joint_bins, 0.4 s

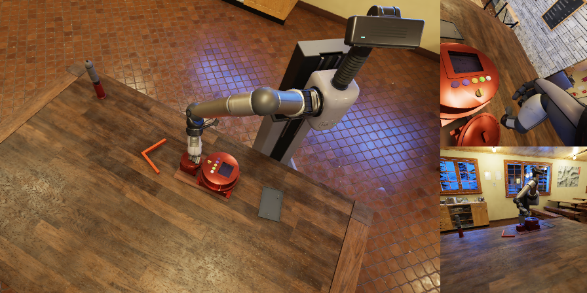R joints 148 41 -93 105 84 -72 -135, 141 -560 164, 3 2 -100, 97 -22 2, 9, tips 15 24 91, 15 55 92, 6 37 62, -8 34 55. Torso joints 746. Base. Camera 675 -685 1168, -49 20 -85, 22 97 10

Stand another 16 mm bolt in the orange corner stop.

121 111 146 139 107 117 99 26 128 129 128 128 127 128 128 128 128 128 128 128 128 128 128 128
